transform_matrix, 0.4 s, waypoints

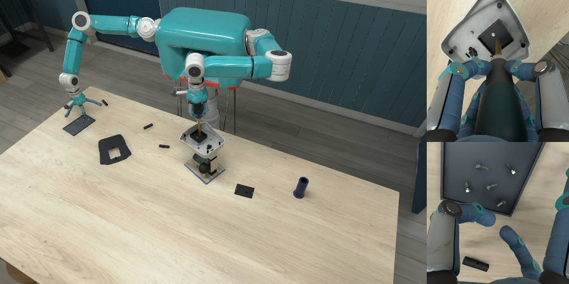R 309 -624 36, 0 0 -100, -71 -71 1, 12, tips 0 -13 111, 92 0 112, 0 12 111, -96 0 108. L 437 115 325, -1 0 -100, -34 -94 0, 22, tips 0 20 122, 17 0 123, 0 -16 123, -18 0 123. Base. Camera 1230 432 1079, -64 -21 -74, -30 96 -1
right matrix: 0.707 -0.708 -0.005 0.309 -0.708 -0.707 -0.002 -0.624 -0.002 0.005 -1.000 0.036; gripper: 0.012; thumb: 0.000 -0.013 0.111; index: 0.092 0.000 0.112; middle: 0.000 0.012 0.111; ring: -0.096 0.000 0.108
left matrix: 0.941 -0.339 -0.008 0.437 -0.339 -0.941 -0.002 0.115 -0.007 0.005 -1.000 0.325; gripper: 0.022; thumb: 0.000 0.020 0.122; index: 0.017 0.000 0.123; middle: 0.000 -0.016 0.123; ring: -0.018 0.000 0.123
base: 0.000 0.000 0.000

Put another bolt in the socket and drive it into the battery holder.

right index: 0.096 0.000 0.108
left matrix: 0.941 -0.339 -0.008 0.437 -0.339 -0.941 -0.002 0.115 -0.007 0.005 -1.000 0.328; gripper: 0.008; thumb: 0.002 -0.003 0.109; index: -0.014 -0.001 0.102; middle: 0.009 0.016 0.099; ring: 0.011 0.000 0.103
